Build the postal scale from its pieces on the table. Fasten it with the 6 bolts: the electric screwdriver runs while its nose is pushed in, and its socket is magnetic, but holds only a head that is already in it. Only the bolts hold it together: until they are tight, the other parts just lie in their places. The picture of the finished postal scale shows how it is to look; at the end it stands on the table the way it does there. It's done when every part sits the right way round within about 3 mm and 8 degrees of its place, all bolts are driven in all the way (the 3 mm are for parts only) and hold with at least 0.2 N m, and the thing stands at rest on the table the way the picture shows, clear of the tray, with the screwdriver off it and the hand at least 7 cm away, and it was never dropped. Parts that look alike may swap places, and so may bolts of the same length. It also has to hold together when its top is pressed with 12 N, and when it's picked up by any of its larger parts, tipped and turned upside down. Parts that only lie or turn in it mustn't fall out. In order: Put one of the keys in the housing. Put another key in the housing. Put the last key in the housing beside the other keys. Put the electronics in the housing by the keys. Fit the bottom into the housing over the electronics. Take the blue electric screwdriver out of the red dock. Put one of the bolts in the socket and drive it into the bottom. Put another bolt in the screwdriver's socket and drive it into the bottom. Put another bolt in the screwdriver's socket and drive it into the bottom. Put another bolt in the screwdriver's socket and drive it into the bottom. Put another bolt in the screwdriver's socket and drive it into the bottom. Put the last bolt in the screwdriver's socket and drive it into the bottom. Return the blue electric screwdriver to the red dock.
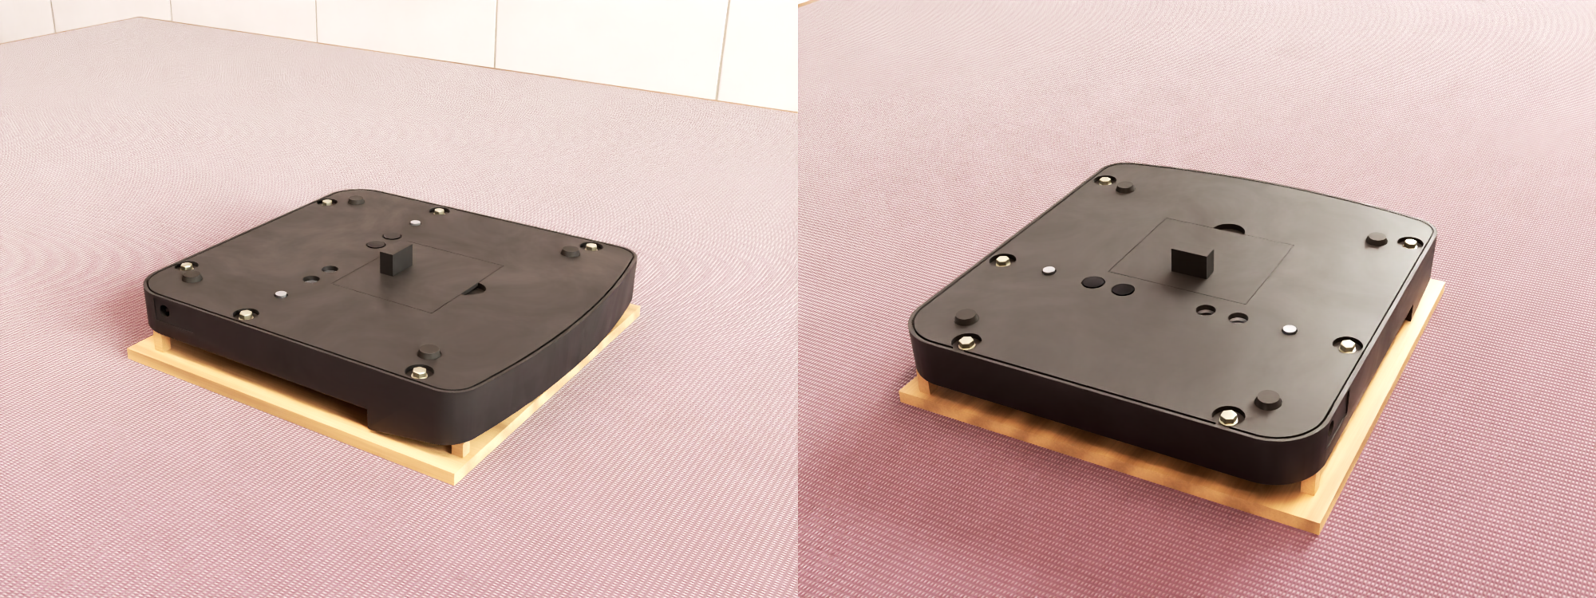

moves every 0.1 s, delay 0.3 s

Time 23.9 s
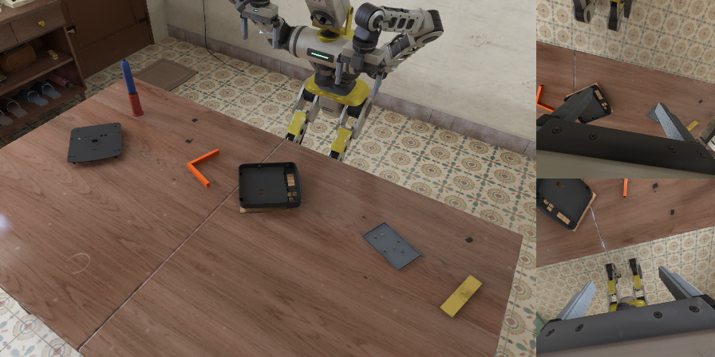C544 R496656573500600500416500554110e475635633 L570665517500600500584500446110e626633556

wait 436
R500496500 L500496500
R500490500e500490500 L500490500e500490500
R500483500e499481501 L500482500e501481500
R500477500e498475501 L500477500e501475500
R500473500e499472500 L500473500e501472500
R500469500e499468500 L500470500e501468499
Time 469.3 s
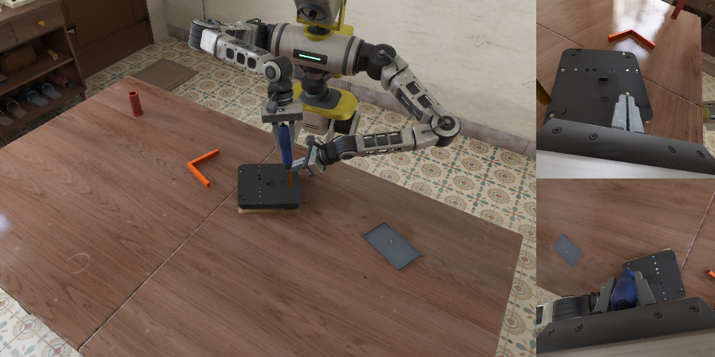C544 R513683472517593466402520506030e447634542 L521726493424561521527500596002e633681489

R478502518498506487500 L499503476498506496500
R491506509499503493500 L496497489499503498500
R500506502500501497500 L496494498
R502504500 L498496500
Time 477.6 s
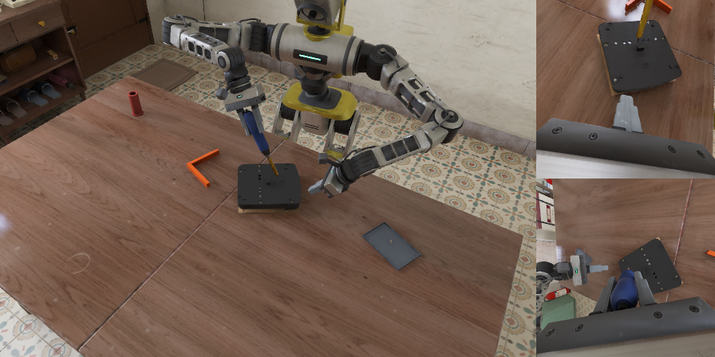C544 R492683480525589462409535521030e431640558 L544725462449583523540499592000e633675487

R483505483506502514500 L544509475493500485500
R485505484505501512500 L544512474494500485500e503492501
R487505485504500510500 L543513474494500485500
R490504488504501508500 L542515475493500486500
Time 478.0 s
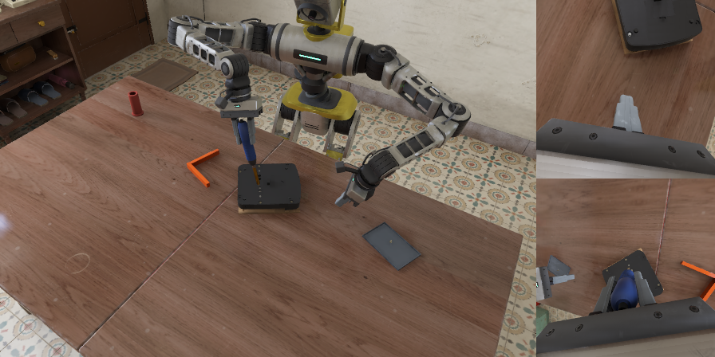C544 R486686474507595469405516525030e439637549 L562728452466593516540499592000e637671489

R492504491503501506500 L541517477494499486500
R496503495 L540516479494499486500
R498503498500500501500 L535512481494500488500
R499502500 L524510486496500492500
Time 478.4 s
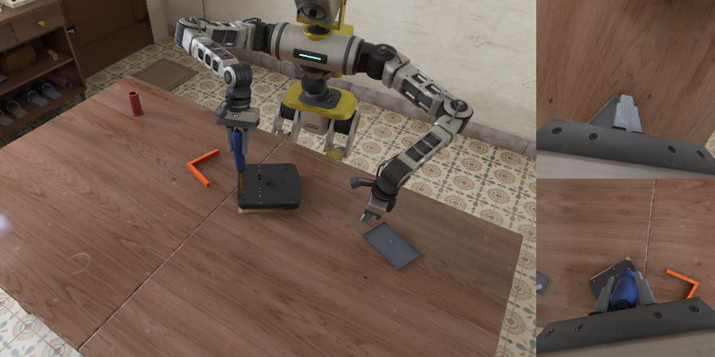C544 R481688468495597475404502527030e445635543 L581734441487599507539499592000e637669489

R500500500 L513508492498500495500
hold
hold
hold
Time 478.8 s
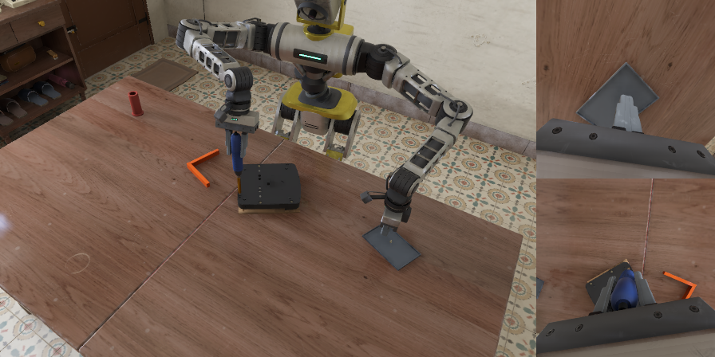C544 R480689467494597475404501527030e445636542 L592739435500600501539499592000e637670489

L500500500
hold
hold
hold
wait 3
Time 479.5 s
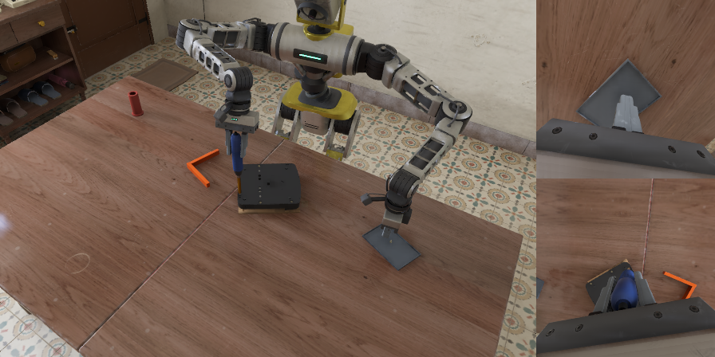C544 R481689467494597475404501527030e445636542 L592739435500600501539499592000e637670489

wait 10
R500500501
R500502503
R499504504
R500505503
R500505501
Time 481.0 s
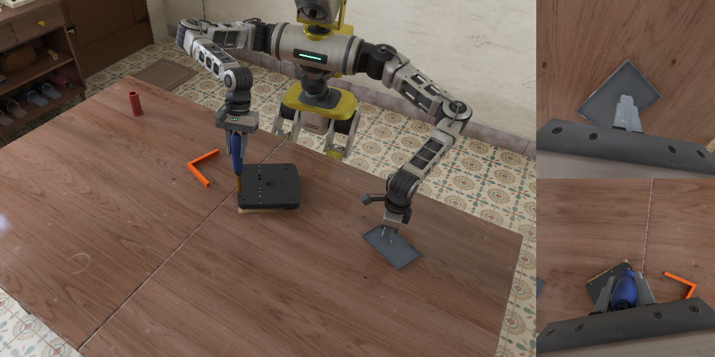C544 R481690468494597475404501527030e445636543 L592739435500600501539499592000e637670489

R500505500
R500504500
R500503500
R500503500
